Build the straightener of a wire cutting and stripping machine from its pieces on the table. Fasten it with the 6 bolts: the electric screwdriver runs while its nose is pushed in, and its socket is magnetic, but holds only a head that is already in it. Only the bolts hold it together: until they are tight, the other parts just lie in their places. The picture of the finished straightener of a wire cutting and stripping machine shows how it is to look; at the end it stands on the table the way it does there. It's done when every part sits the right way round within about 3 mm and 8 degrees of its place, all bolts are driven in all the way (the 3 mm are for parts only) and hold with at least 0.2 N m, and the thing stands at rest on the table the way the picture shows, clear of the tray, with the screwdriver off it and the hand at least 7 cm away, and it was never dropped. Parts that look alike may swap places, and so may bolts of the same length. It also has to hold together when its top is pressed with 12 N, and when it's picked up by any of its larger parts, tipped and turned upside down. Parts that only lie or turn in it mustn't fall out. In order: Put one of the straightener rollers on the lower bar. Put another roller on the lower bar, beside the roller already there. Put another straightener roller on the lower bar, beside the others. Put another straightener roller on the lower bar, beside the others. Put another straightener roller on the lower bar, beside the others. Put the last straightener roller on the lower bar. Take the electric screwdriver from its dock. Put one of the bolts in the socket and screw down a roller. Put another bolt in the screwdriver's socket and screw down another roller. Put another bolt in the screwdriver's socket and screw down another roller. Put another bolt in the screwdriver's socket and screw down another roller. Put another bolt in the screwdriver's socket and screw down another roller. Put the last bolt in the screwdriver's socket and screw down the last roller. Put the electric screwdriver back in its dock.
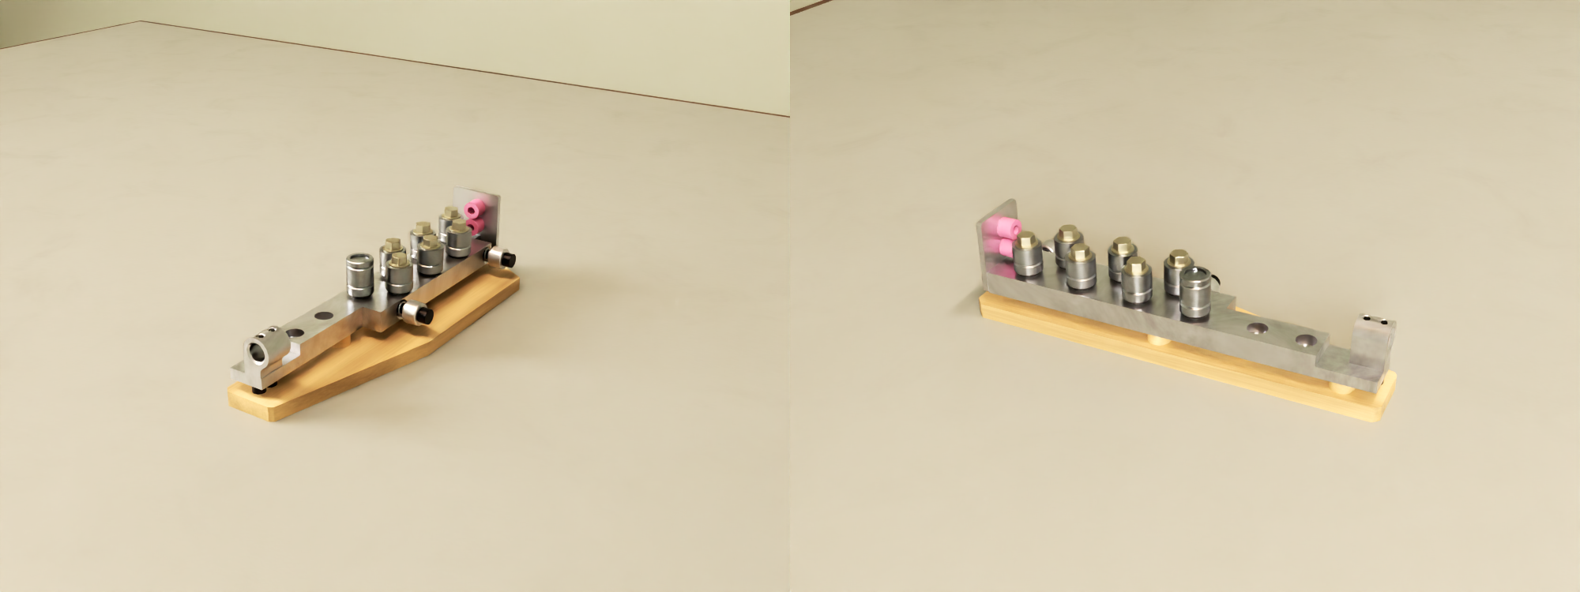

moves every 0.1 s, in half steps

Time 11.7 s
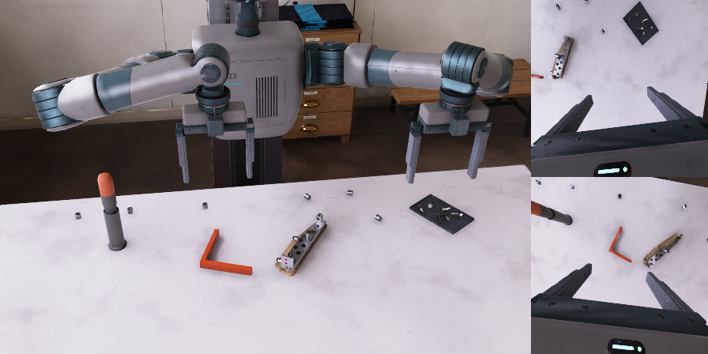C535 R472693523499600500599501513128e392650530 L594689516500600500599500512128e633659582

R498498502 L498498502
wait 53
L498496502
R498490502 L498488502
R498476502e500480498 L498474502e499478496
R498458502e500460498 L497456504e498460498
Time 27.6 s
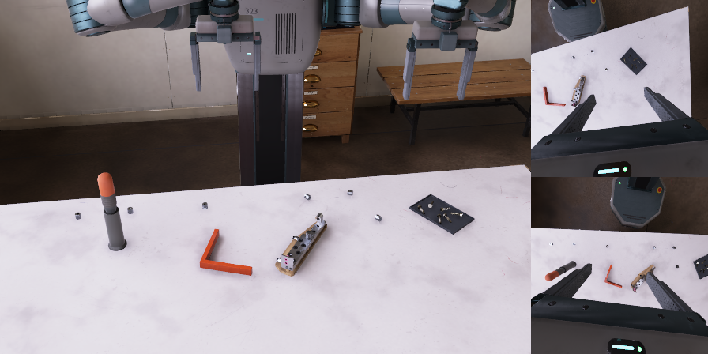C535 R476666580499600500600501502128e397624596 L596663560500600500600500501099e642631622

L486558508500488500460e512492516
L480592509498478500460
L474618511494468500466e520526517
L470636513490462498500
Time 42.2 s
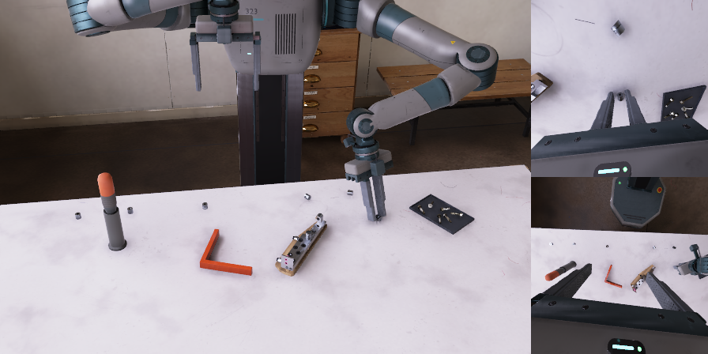C535 R476666580499600500600501502128e397624596 L575760570520594472582500557026e637668615

L500504502500500500487
hold
hold
hold
hold
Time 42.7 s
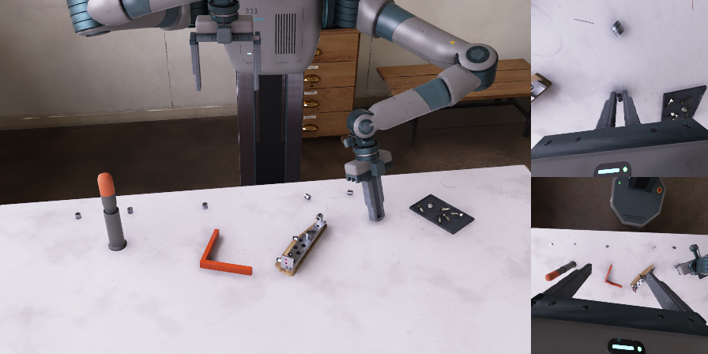C535 R476666580499600500600501502128e397624596 L575760570520594472582500557015e637668615

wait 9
L498498502
L496482500500494500500
L492460496502486502500
L475436481506470504500
L455422467510454510500
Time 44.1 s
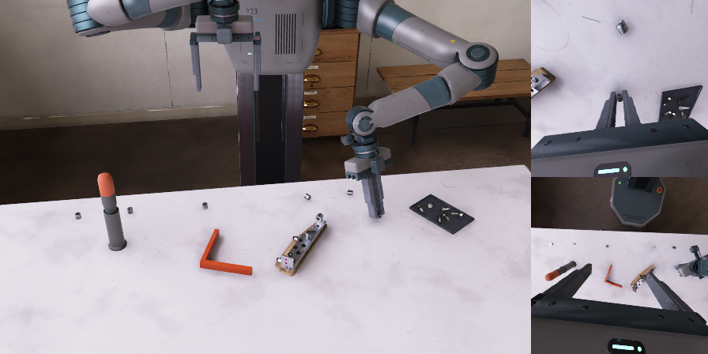C535 R476666580499600500600501502128e397624596 L574756569520594474579500562015e636667614

L437424452519444519500
L428432442525440529500
L422442436531442543500
L420450436533444553500
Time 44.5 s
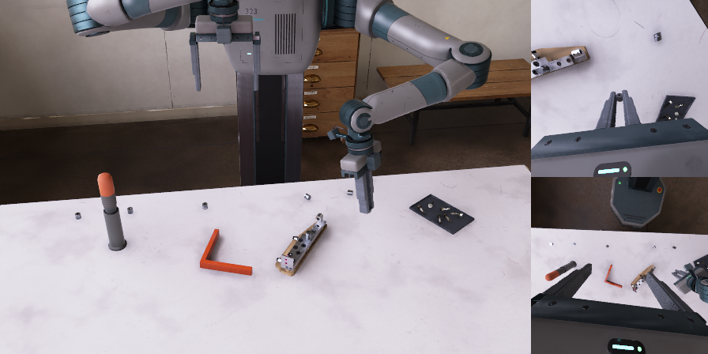C535 R475667580499600500600501502128e397624596 L564746561514599491557499582015e629663606

L422456436530446561500
L422460436528448565500
L424466436522450571500
L424470436518450573500
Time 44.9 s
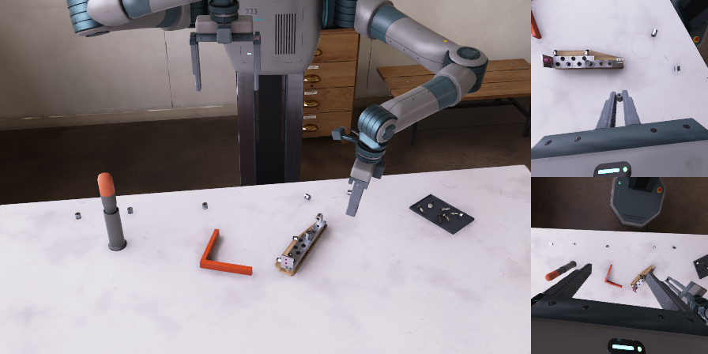C535 R476666580499600500600501502128e397624596 L552739550481598507531499595015e626666605

L426478438514450576500
L428482438510450578500e513570528
L430486438504450578500
L432490438498448578500
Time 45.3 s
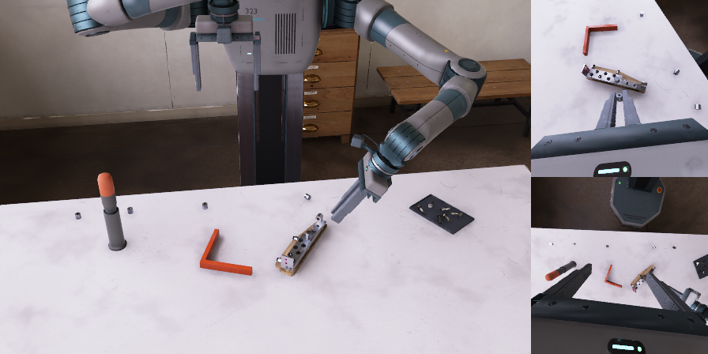C535 R476666580499600500600501502128e397623596 L540736541443582504506499600015e628676609

L434498438494448578500
L436506440488446576500
L442518444484444570500
L447530452482444560500
